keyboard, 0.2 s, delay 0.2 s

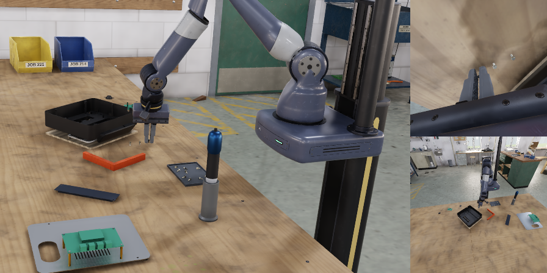R -132 641 1751, -4 97 25, -99 0 -14, 6. Base. Camera 664, 3 33 94, 100 -8 0

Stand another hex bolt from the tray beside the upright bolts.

> d1 f3 w1 x3
